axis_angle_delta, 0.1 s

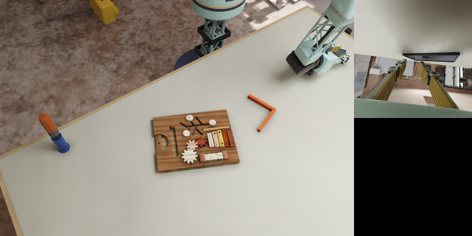R 608 268 37, 0 93 -36, -100 0 1, 50. Base. Camera 1098 -936 1103, -47 29 -83, 54 84 -1

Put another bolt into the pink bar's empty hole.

position: 0.0 0.0 -0.4; rotation: -0.55 -0.46 -0.69 0.6
base: 0.0 0.0 0.0
